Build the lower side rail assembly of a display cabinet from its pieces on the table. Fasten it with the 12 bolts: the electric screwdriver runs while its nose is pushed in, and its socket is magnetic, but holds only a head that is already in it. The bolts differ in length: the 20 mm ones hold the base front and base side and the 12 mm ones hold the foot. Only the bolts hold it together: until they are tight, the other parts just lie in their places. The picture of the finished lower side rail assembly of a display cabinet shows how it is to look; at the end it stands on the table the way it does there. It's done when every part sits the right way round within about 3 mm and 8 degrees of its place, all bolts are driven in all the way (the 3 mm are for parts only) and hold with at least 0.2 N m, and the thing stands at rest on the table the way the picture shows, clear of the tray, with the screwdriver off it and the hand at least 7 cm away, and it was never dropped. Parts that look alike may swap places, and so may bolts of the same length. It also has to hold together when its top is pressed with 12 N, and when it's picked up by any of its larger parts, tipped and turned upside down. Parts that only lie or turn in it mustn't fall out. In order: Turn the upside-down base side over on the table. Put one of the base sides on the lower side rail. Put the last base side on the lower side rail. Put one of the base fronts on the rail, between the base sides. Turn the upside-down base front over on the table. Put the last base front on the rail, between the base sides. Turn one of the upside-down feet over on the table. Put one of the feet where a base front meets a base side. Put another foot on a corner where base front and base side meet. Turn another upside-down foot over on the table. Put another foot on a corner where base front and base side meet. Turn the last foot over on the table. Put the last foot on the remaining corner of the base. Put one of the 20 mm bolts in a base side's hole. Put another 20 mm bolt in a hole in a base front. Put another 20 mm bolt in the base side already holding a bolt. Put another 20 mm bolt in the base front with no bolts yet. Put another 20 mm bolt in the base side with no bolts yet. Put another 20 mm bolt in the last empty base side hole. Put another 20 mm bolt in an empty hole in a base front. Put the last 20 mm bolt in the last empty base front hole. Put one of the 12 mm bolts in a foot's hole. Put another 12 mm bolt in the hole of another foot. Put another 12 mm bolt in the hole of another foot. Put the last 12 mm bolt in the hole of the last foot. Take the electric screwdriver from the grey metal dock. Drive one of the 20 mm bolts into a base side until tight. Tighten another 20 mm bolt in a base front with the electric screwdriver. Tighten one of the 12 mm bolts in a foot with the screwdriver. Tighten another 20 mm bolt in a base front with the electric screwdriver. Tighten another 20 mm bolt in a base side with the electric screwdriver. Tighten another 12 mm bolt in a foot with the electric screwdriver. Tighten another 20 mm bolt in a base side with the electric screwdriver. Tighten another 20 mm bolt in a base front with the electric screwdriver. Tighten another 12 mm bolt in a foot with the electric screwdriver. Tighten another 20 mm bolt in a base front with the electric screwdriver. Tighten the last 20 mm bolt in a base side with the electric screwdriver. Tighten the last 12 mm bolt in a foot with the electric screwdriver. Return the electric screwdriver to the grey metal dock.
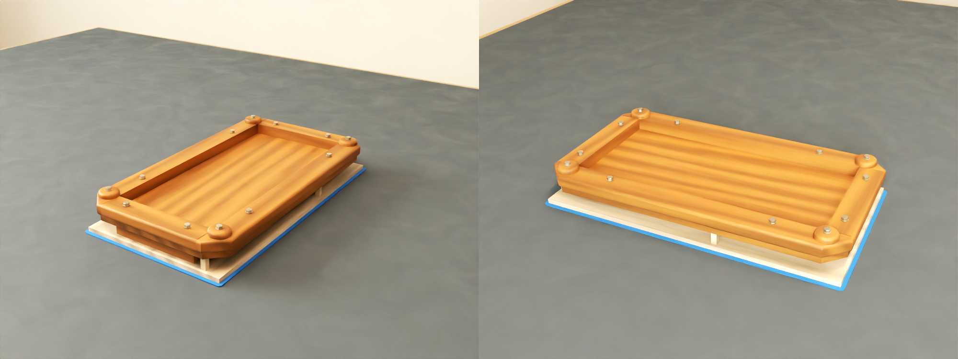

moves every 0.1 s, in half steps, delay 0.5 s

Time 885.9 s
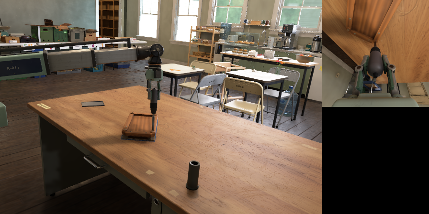C518 R500593574503596472584513552034e474541580

hold
hold
hold
hold
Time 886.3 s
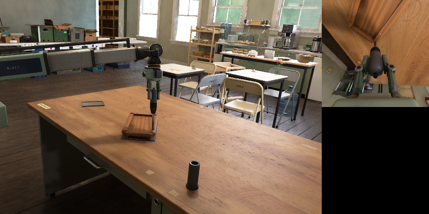C518 R499593574504596471581514557034e473541580

hold
hold
hold
hold
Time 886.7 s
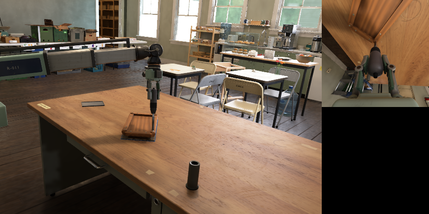C518 R499593574504596471581514557034e473541580

hold
hold
R500500500503504502500
R501500496504508501500
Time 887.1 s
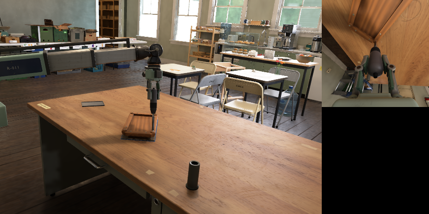C518 R499593574504596471581514557034e473541580

R501498491507512500500
R500498486511518498500
R501498481514524498500
R502500480515526496500
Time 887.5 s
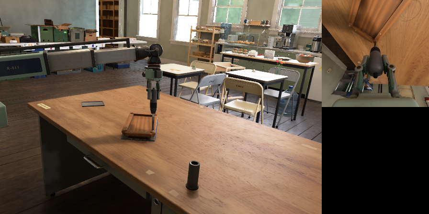C518 R499593574504596471581514557034e473541580

R501500478517528497500
R502500477517528497500
R502500480516528499500
R502502480516528499500
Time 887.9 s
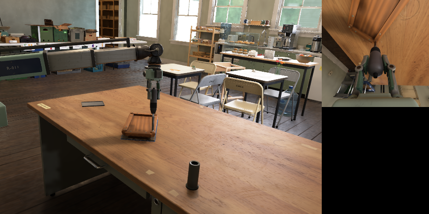C518 R500593572503597476586510550034e474540577

R503502478516528499500
R501502478516530499500
R502502477516530502500
R502502477516530502500
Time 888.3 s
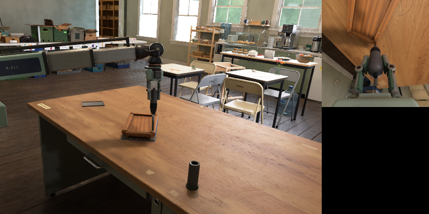C518 R500592568502599483593504537034e474539570

R501502478515526503500
R500502483512524501500
R500502486509518501500
hold
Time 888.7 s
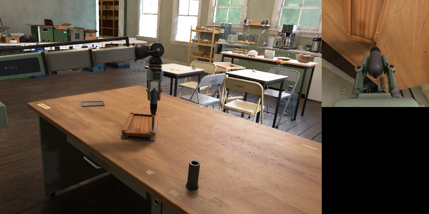C518 R500592565501600490597501524034e475538563

R501500496
R500500500500502503500
R500502500
hold
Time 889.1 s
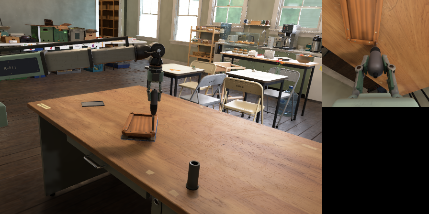C518 R501591562501600498600499510034e475538556

hold
hold
hold
hold
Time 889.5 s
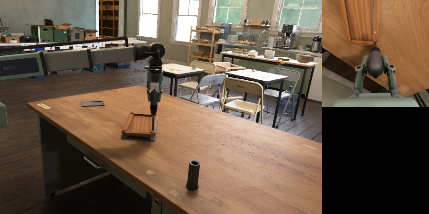C518 R501591561501600500600499507034e475538555

hold
hold
hold
hold
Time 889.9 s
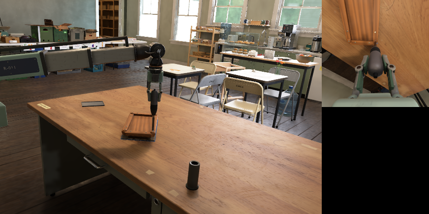C518 R501591561501600500600499506034e475538555

hold
hold
hold
hold
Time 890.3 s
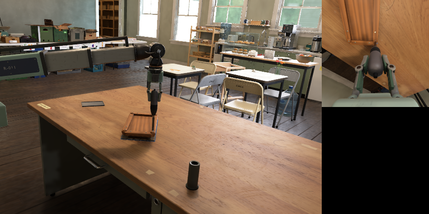C518 R501591561501600500600499506034e475538555

hold
hold
hold
R500500500
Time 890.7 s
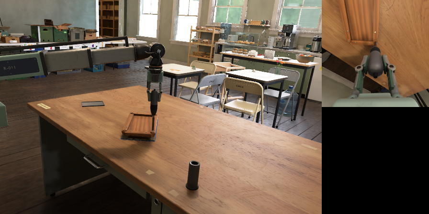C518 R501591561501600500600499506034e475538555

hold
hold
hold
hold
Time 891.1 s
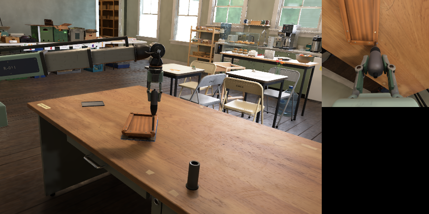C518 R501591561501600500600499506034e475538555

hold
hold
hold
hold
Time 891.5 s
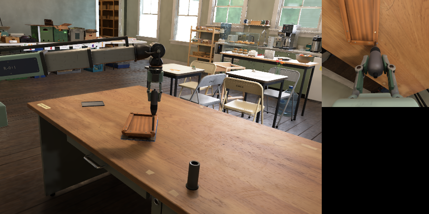C518 R501591561500600500600500506034e475538555

hold
hold
hold
hold
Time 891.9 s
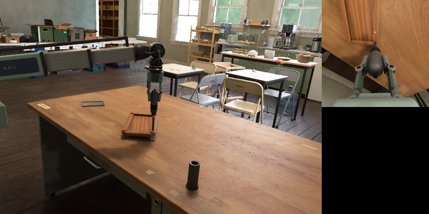C518 R501591561500600500600500506034e475538555

hold
hold
hold
hold
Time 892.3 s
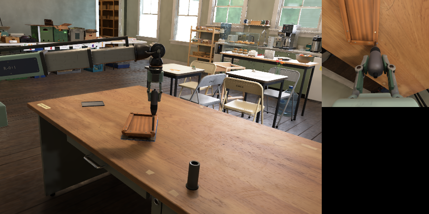C518 R501591561500600500600500506034e475538555

hold
hold
R497500500
R496500499
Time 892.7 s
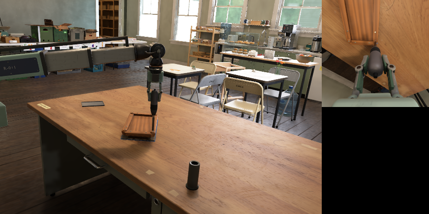C518 R501591561500600500600500506034e475538555

R494500498500488503500
R496500499500472503500
R498500499500458503500
R500500500500452503500
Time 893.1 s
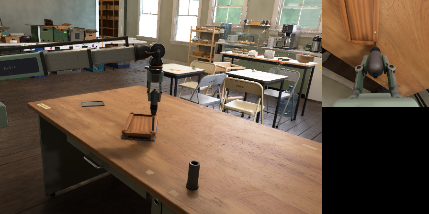C518 R501591561500600500600500506034e475538555

R500500500499450502500
R500500500500450500500
R500500500500450500500
R500500500500452500500
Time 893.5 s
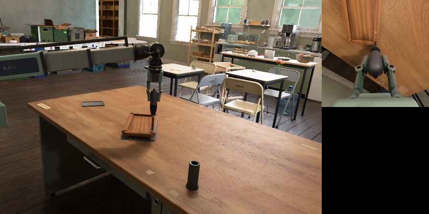C518 R500591561500600500599500515034e475538555

R501502498500476500500
R500502500500506500500
R500500500500532500500
R500500500500544500500
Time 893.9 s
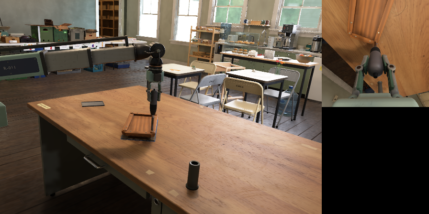C518 R500591561500600499591500541034e475538555

R500502500500548500500
R500502500500550500500
R500500500500550500500
R500500500499550502500
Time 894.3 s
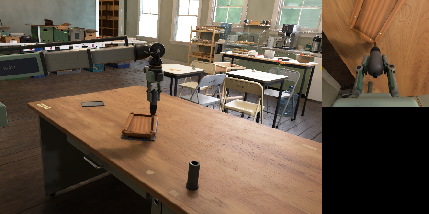C518 R500591561500600499587500548034e475538555

R500500500499538502500
hold
hold
hold
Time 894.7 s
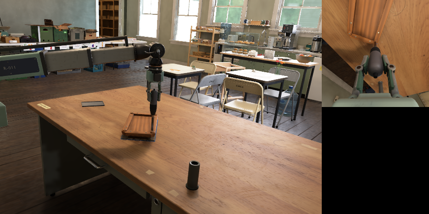C518 R500591561500600500596500527034e475538555

hold
R500500500500500500500
hold
hold
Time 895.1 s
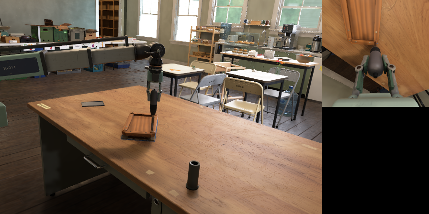C518 R500591561500600500600500507034e475538555

hold
hold
hold
hold
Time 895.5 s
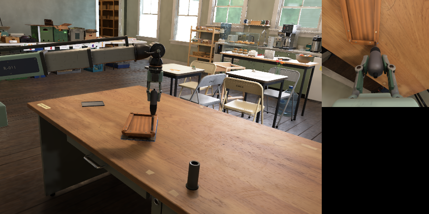C518 R500591561500600500600500507034e475538555

hold
hold
hold
R500494500
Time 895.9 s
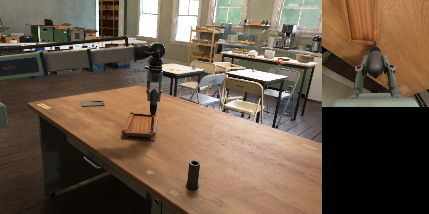C518 R500591561500600500600500507034e475538555

R497488500
R497480500
R498476499
R501472498
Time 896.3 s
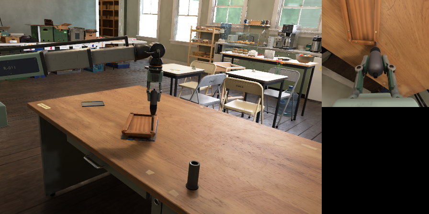C518 R500591561500600500600500507034e475538555

R502468497
R502464497
R502464494
R501468496
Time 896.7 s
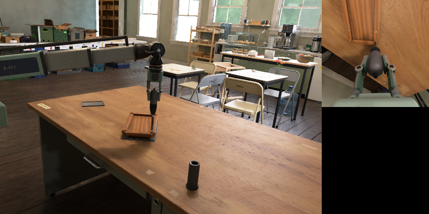C518 R500589561500600500600500507034e475536555

hold
hold
hold
hold
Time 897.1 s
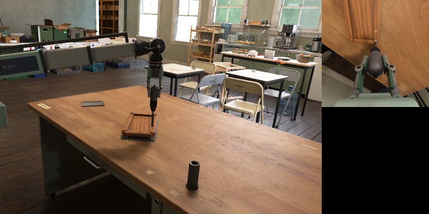C518 R500585560500600500600500507034e475531555

hold
hold
hold
hold
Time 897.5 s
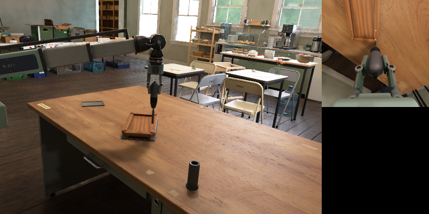C518 R500582560500600500600500507034e476529554

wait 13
R502500501
R504502505499500502500
R510510514494500505500
R515518523487500508500
R521526532482500512500
R524532539478500514500
R522532535481500513500
R516532526486500510500
R508524516491500506500
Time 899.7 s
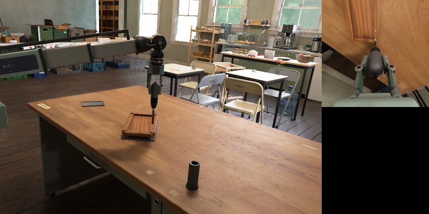C518 R502583562497600497600503507034e478531557

R503516507
hold
hold
hold
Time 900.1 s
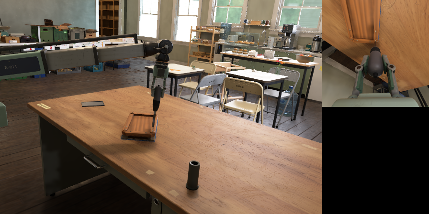C518 R505589567490599486599510506034e486536568

hold
hold
hold
hold
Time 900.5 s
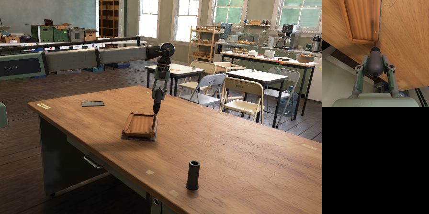C518 R506591568489598484599512506034e487538570

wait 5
R501498498
hold
R500500497
hold
R498502499
R498502499
R498504499
hold
R500502500
hold
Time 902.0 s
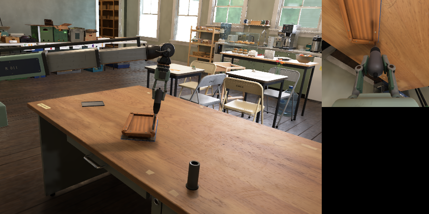C518 R506591568489598484599512506034e487539569

hold
hold
hold
hold
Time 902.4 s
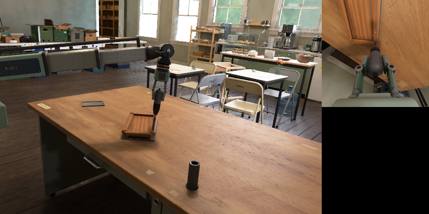C518 R505592568489598484599512506034e487539569

hold
hold
hold
hold
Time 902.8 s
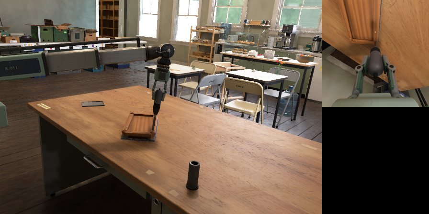C518 R506592568489598484599512506034e487539569

hold
hold
hold
hold
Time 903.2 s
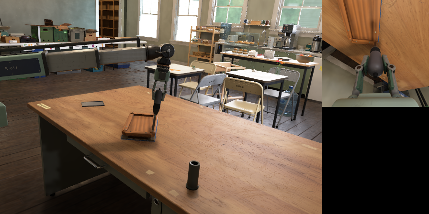C518 R506592568489598484599512506034e487539569

hold
hold
hold
hold
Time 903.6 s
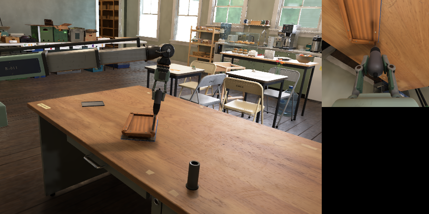C518 R506592568489598484599512506034e487539569

hold
R500502500502492501500
R500502500502478504500
R500502500504464505500
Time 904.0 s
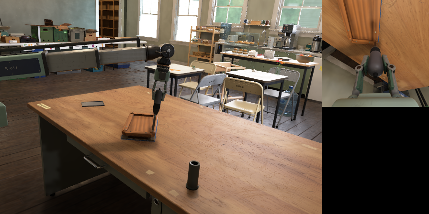C518 R506592568489598484599512506034e487539569

R500502500504456508500
R500502500506452509500
R500502500506450509500
R500502500506450509500
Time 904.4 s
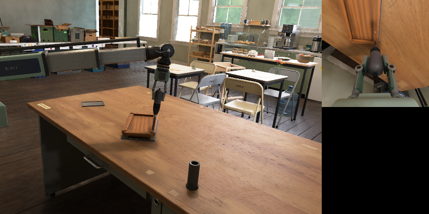C518 R506592568489598484599512509034e487539569

R498502499506450509500
R500502500505460506500
R500498497502474504500
hold
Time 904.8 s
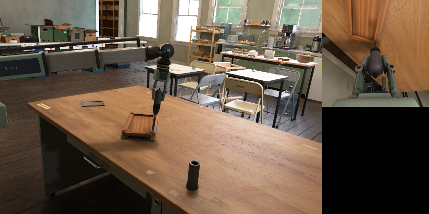C518 R505592568489598484594515531034e487539570

hold
hold
hold
R500500500
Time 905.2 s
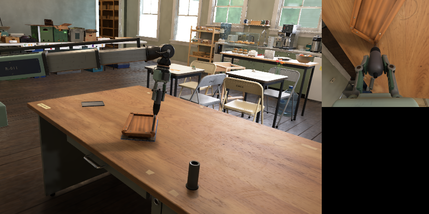C518 R505593568489598484582518554034e487540569

hold
hold
hold
hold
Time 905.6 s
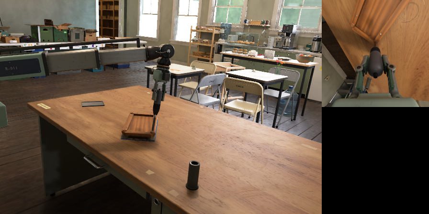C518 R505593568489598484580518557034e487539569

hold
hold
hold
hold
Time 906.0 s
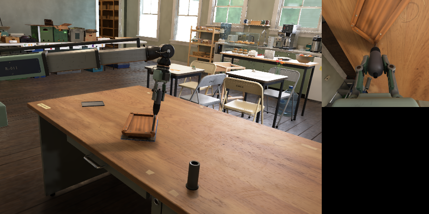C518 R505593568489598484580518557034e487540569

hold
R500500497498502499500
R496498495501510496500
R494500491503520492500
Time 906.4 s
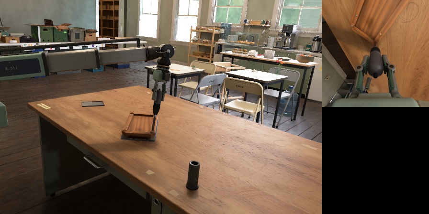C518 R505593568489598484580518557034e487540569

R490500486505532489500
R488500482506540487500
R487500481509544487500
R485502480509546487500
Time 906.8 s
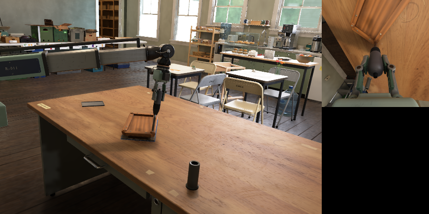C518 R505593568489598484581518556034e486539569

R485502480511548488500
R487502481510546490500
R488502482509542491500
R490502486507532493500
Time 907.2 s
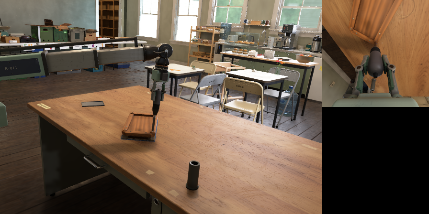C518 R504592566493599489590511542034e483539564

R493502493505520496500
hold
R500502500500504500500
hold
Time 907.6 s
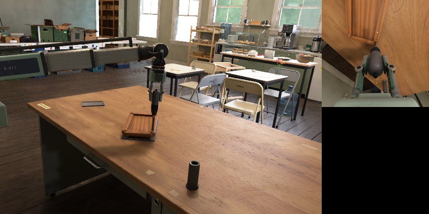C518 R502592562498600498599502515034e477538557

hold
hold
hold
hold
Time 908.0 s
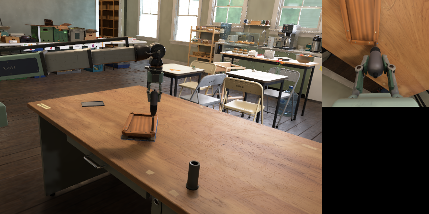C518 R501592561500600500600500507034e476538555

hold
hold
hold
hold
